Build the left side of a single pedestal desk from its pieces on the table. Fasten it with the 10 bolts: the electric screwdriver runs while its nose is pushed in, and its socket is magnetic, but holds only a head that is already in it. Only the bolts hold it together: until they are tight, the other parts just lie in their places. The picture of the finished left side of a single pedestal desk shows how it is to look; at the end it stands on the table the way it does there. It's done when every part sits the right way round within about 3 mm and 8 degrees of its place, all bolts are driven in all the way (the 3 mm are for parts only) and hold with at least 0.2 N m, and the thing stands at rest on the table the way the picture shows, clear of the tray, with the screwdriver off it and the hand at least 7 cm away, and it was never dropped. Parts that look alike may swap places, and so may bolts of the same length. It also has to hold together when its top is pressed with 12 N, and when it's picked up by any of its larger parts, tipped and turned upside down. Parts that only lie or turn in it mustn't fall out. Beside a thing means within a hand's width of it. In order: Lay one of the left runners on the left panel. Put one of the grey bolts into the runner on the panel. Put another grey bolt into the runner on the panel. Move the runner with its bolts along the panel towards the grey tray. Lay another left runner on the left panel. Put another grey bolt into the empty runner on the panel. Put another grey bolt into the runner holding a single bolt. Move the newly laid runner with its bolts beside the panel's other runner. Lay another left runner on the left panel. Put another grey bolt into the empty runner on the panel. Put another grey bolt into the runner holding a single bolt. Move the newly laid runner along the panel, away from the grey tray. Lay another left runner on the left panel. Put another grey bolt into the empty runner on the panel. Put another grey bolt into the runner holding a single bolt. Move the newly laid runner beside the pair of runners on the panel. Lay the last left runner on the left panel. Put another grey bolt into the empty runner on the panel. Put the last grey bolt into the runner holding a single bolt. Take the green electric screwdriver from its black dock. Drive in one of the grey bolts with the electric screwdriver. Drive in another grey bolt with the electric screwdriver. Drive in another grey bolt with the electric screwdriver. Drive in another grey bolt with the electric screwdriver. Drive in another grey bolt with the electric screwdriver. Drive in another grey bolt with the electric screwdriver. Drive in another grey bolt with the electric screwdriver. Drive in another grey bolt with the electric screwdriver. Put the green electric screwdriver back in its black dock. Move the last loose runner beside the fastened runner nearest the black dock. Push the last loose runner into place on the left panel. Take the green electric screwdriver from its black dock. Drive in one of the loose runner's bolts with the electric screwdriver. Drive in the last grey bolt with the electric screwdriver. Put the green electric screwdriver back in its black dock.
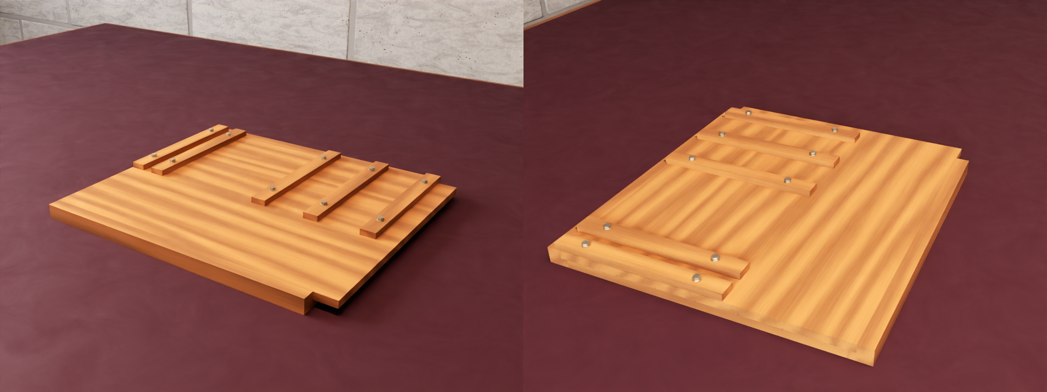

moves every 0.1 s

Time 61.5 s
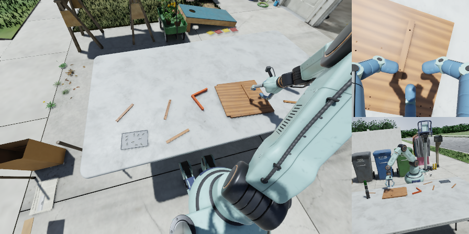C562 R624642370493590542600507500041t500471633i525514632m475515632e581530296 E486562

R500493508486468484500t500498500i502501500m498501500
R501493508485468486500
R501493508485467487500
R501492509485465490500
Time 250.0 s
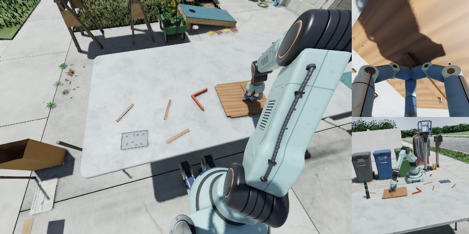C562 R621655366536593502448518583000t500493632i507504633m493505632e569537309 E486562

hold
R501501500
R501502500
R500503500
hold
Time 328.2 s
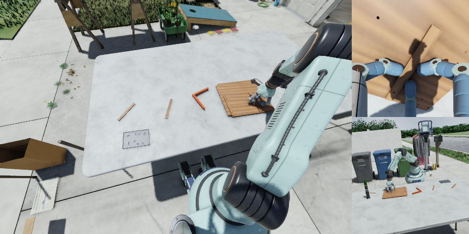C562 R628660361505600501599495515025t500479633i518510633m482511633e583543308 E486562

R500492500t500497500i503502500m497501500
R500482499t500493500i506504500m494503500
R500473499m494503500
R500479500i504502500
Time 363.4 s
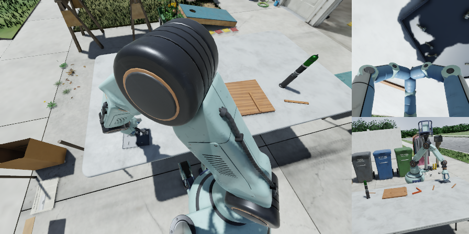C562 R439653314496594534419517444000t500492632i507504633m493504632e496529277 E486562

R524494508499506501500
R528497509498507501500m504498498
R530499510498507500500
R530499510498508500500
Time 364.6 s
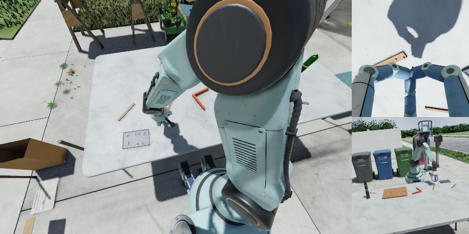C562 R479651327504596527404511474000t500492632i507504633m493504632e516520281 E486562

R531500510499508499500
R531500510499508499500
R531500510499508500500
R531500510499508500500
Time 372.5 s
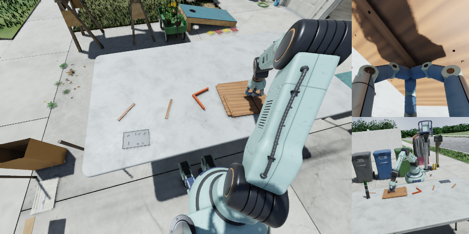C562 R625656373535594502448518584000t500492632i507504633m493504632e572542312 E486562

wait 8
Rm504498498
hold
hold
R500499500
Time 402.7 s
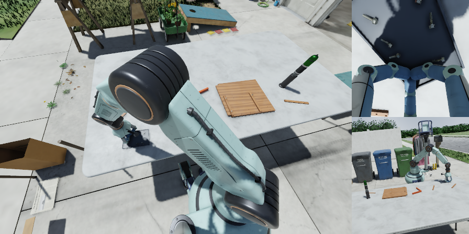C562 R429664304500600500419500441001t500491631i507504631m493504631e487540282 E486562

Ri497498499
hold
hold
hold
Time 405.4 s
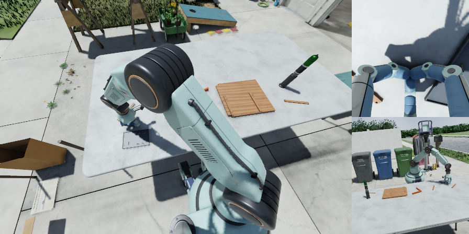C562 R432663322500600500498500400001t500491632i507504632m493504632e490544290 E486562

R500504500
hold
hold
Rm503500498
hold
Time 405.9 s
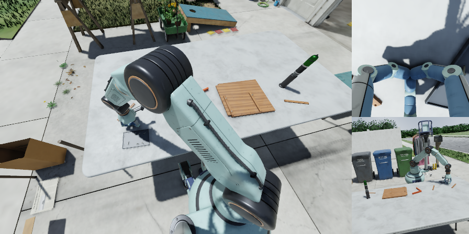C562 R432664322500600500498500400001t500491632i507504632m493504632e489545290 E486562

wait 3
Rt500503498i496496496m505499497
Rt500508494i489493490m512495491
Rt500514490i482489482m518491483
Rt500515488i481488480m520489480
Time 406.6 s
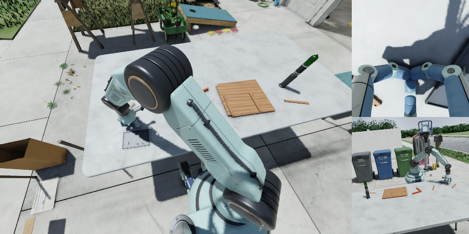C562 R432664322500600500498500400000t500493631i506503631m495504631e490545290 E486562

Rt500511492i485491486m515490485
Rt500503498i494496496m504496496
Rt500498501i501501501m497500501
Rt500497501i502501501m496500501
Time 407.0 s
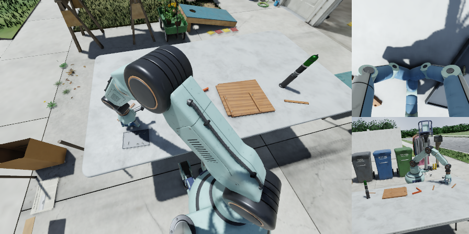C562 R432664322500600500498500400000t500492630i506502630m496505631e489545290 E486562

hold
hold
Rt500497500i503502500m497501499
R500499500i503502500m496502500
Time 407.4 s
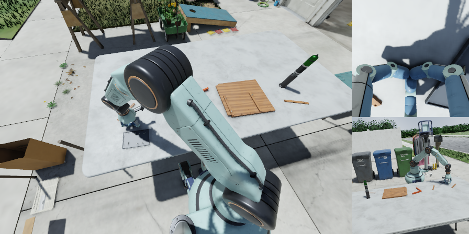C562 R432664322500600500498500400003t500489631i508504631m492505632e490545290 E486562

R500497500499501500500t500497501i504503501m496502501
R499493501497508499500t500498501
R498490503494517498500m498501501
R497490504490527497500i501501501
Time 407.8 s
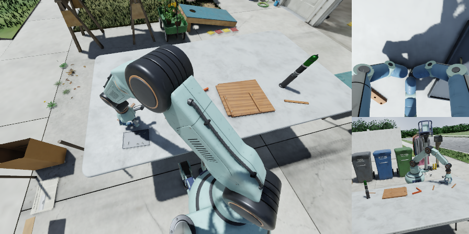C562 R432662323501600495485496401011t500486632i511507632m489507632e490545291 E486562

R496492505488534495500
R496494505487536492500m499500500
R496494504487535491500i501500500
R497495504489528492500
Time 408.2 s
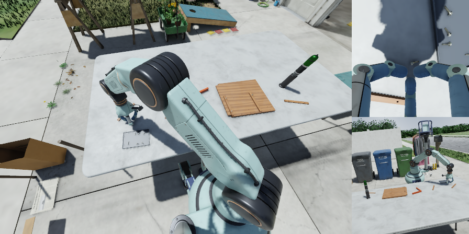C562 R430658324504597476436484425012t500486632i512507632m488507633e489552296 E486562

R498497503492520493500
R499499502496511496500
hold
hold
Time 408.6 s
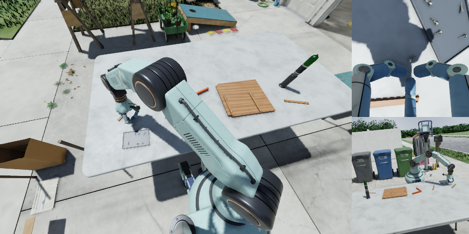C562 R430657325505595468422484440012t500486632i513507632m487507633e488556298 E486562

R500500499500500500500
hold
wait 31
R501502499500502500500
R503505497500506500500
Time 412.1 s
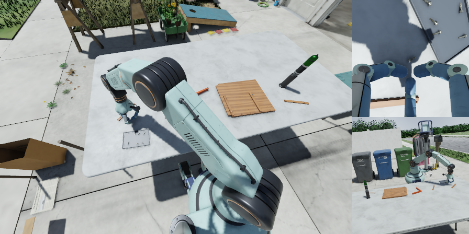C562 R430658324504595468421484441012t500486632i513507632m487507633e488556298 E486562

R505508494499509500500
R506511493499511500500
R505512495500509500500
R503510497500505500500
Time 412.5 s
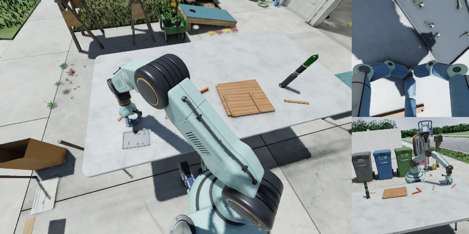C562 R432662322500595467413483453012t500486632i513507632m487507633e489554299 E486562

R501506499
R500503500
hold
Rt500499501
hold
Rm499500501
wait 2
Rt500504501i496498500m503498501
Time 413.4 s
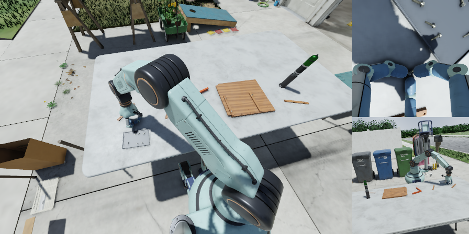C562 R432663321499595467413483454012t500486632i513507632m488507632e489555299 E486562

hold
Rt500504500i496498500m504497500
Rt500505500i496498500m504497500
Ri496498500m504497500
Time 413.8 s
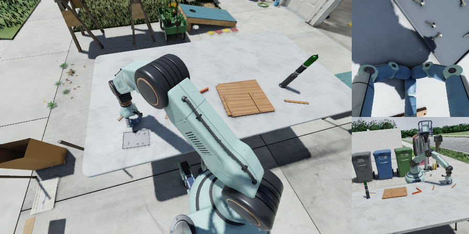C562 R432664322499595467413483454001t500492633i508505633m492505633e489555299 E486562

Rt500502500i496498500m499500500
R501502499i499499499m501499499
Rt500503497i497498497m504497496
Rt500504497m506496496
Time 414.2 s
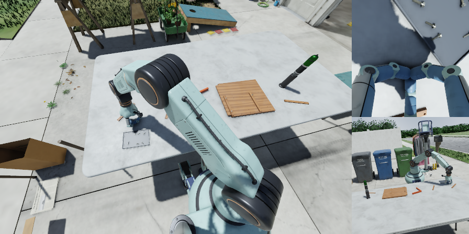C562 R432664321499595467413483454000t500492633i506504631m492505633e489554299 E486562

hold
R500502499
hold
hold
hold
Ri497499499
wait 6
R500501499
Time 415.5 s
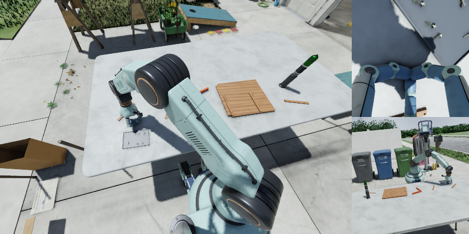C562 R432664321499595467413483454000t500492633i506504631m492505633e489555299 E486562

R500500499i498500500
R500498499
R500497500
R500495499504499500500m506496495
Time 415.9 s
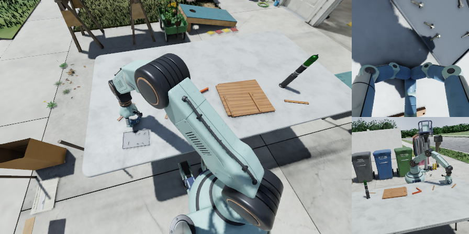C562 R432663321499594467413483454000t500493633i507504632m492505633e490554299 E486562

R501493496509498501500
R502493492516497502500i497499498
R502496489523495502500m505496496
R502497488526494501500i496498497
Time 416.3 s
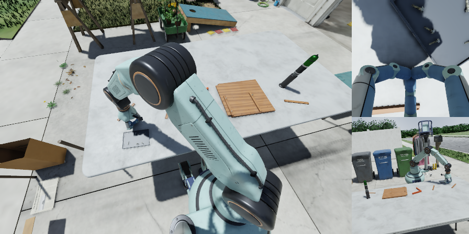C562 R433661319498599490416493447000t500493632i507505633m493504632e492543291 E486562

R502497488527494501500
R502498488525495501500
R502499488523495500500
R501501489516496500500m504498497
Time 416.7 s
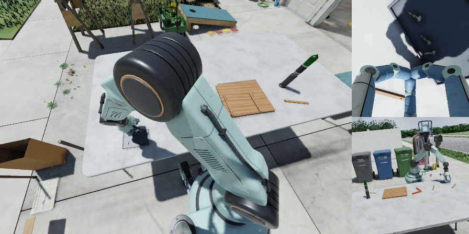C562 R433660315496596526421513441000t500493632i507505633m493504632e491535280 E486562

R500503491
R501503493500500499500
R501501495497500499500
R500499496495500499500
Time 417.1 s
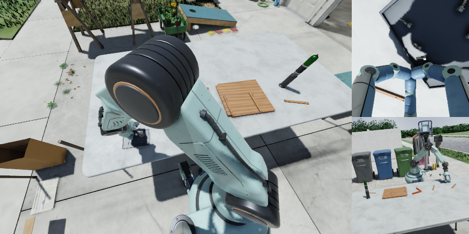C562 R434661311496595530422515440000t500493632i507505633m493504632e491534278 E486562

R500499496494500499500
R500499498497500500500
R500497501501500501500i496497497
R500496504505500501500
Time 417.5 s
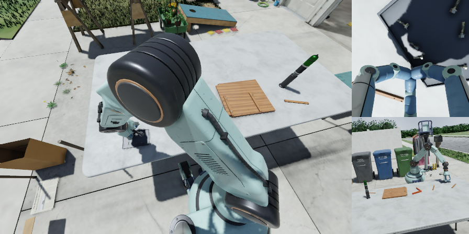C562 R434660310496596526422513439000t500493632i507505633m493504632e491534278 E486562

R500495507509500501500
R499495506508500501500
hold
hold
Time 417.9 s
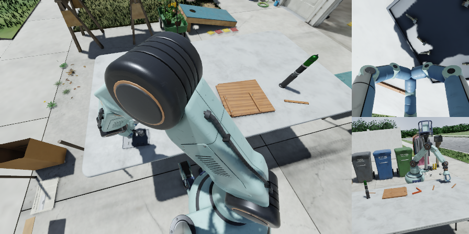C562 R433658313494594535421517441000t500493632i507505633m493504632e491533277 E486562

hold
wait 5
R500499500
R501497500
R502494500
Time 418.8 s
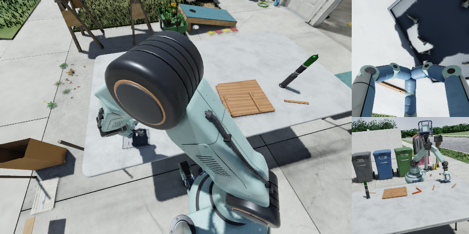C562 R434657313494594535421517441000t500493632i507505633m493504632e492533277 E486562

R505492501500502500500
R509491502499503500500
R515491503499504501500i497496497
R520492504499506501500
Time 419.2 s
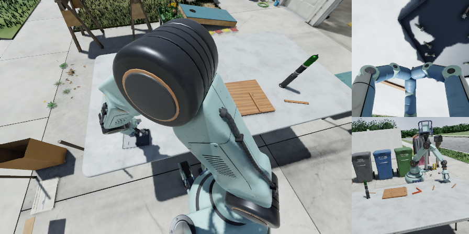C562 R439653314495594534418516445000t500493632i507505633m493504632e496529276 E486562

R525494505498508501500
R529497506497509501500i496497497
R532498506497509501500
R532499506498509500500
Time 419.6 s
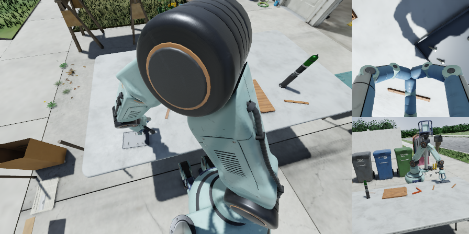C562 R452652316498595531411512455000t500493632i507504633m493504632e503525277 E486562

R533500506498510500500
R533500506497510501500
R532499506498509501500
R533499506498510500500
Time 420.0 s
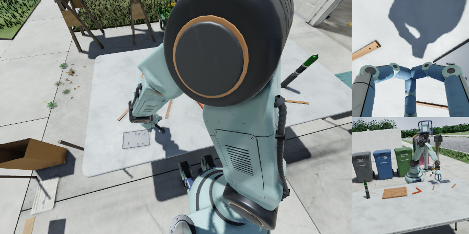C562 R467651319501596528406510469000t500493632i507504633m493504632e510521279 E486562

R533499506498510500500
R533500506498510500500
R533500506498510500500
R534499506498510500500
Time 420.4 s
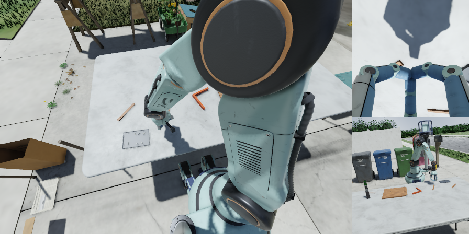C562 R481651321504597524402508483000t500493632i507504633m493504632e518518279 E486562

R533500506498510500500
R534500506498510500500
R533500506498510500500
R532499506499510499500t500502499
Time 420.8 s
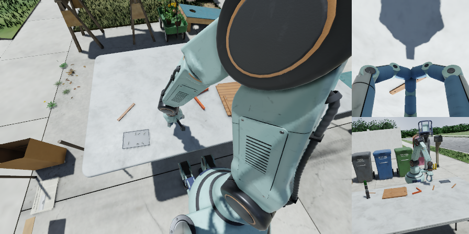C562 R496651324507598521400507498000t500493632i507504633m493504632e524516280 E486562

R533499506499510499500
R534499506498510500500
R533499506499509500500
R532499506499509499500m503498498
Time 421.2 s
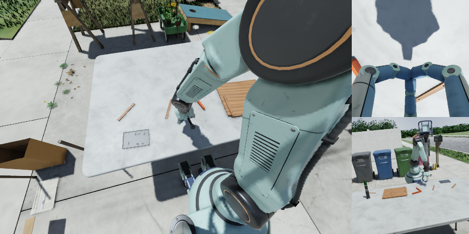C562 R511651326509598517401507513000t500493632i507504633m493504632e530515280 E486562

R533499506499510499500
R533499506499510499500
R533499506499510499500
R533499506499510499500i495498496
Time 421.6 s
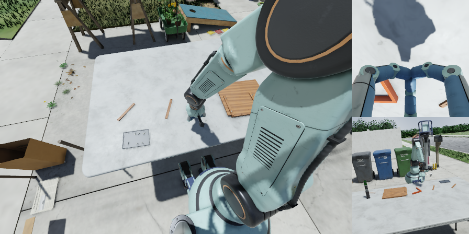C562 R526650329512598514404508527000t500493632i507504633m493504632e535514280 E486562

R533499506499510498500
R534499506499510498500
R533499507499510499500
R532499507500510499500
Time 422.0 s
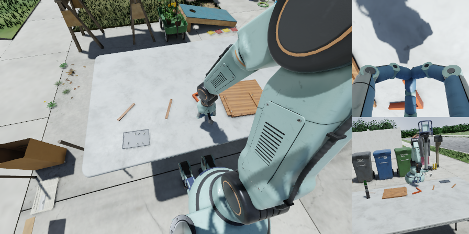C562 R541650331515598510410510542000t500493632i507504633m493504632e539514281 E486562

R532500507500510498500
R532500507500510498500
R533500506500510498500
R533499506499510498500
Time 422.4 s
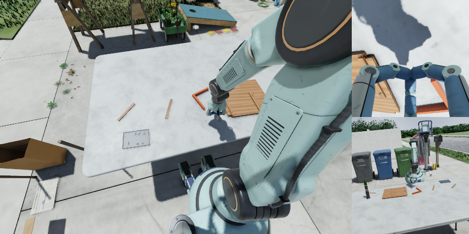C562 R555650334519598507417512555000t500493632i507504633m493504632e543515284 E486562

R533499506499510498500
R533499506500510498500
R532499506500510498500
R534499506500510498500
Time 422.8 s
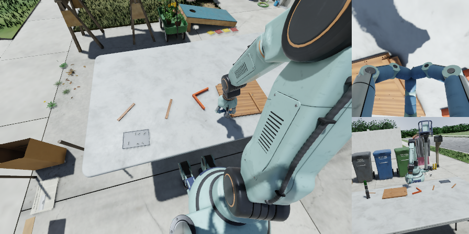C562 R570650337522598503427514567000t500493632i507504633m493504632e547516287 E486562

R533499507500510497500
R533499507500510497500
R533499507501509498500
R532499507501509498500
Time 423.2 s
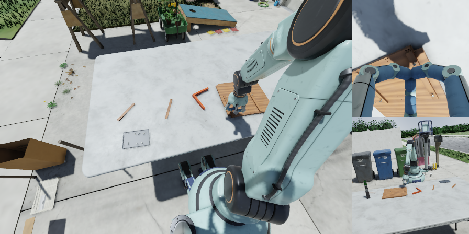C562 R585649340525597500438515577000t500493632i507504633m493504632e552519290 E486562

R532499506500510497500
R533499506500510497500
R533499506501509497500
R534500505501510497500
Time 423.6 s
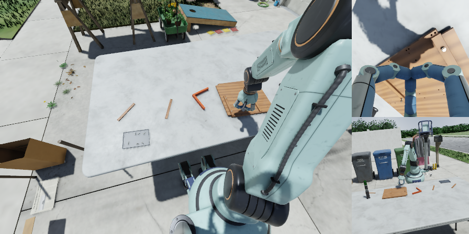C562 R599649342528596497451517586000t500493632i507504633m493504632e558522294 E486562

R533500506501510497500
R533500507501509497500
R532499507500509497500
R532499507501510497500
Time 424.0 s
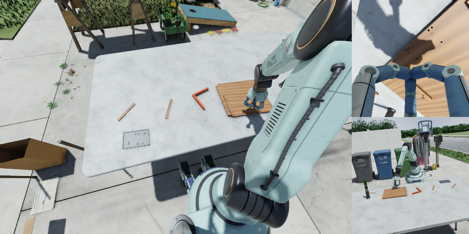C562 R614649345531595493465518592000t500493632i507504633m493504632e564525298 E486562

R531501506501509497500
R528502505501508497500
R524504504501507497500
R519506504501505498500
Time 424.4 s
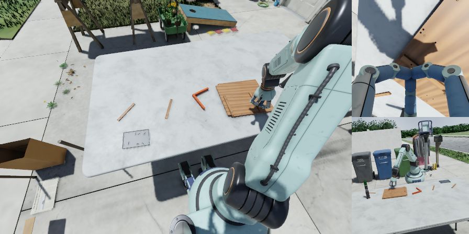C562 R626650347533594490477518596000t500493632i507504633m493504632e570530301 E486562

R514506503501504498500
R509506502
R504505501500501499500
R501505500
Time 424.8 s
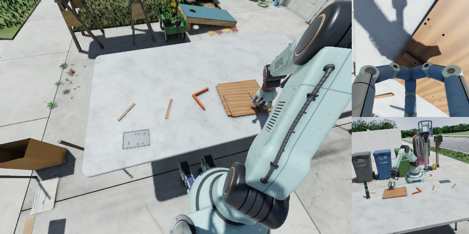C562 R629653348534593490480518596000t500493632i507504633m493504632e573533303 E486562

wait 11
Ri495497496
hold
hold
hold
R500502500
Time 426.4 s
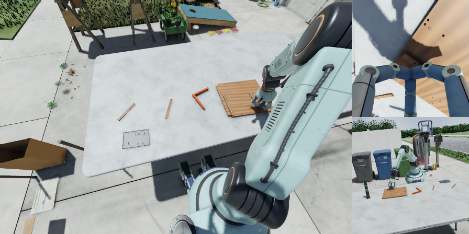C562 R629653348534593490480518596000t500493632i507504633m493504632e573533304 E486562

R500504500
R501505500
R501504499
R500503499
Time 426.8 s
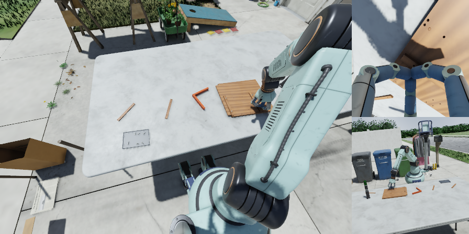C562 R629655347534593490480518596000t500493632i507504633m493504632e573534304 E486562

hold
hold
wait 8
R500501500
R500502500
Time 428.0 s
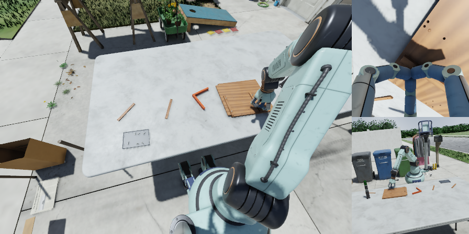C562 R629656347534593490480518596000t500493632i507504633m493504632e574534305 E486562

R500502500
R500502500
hold
hold
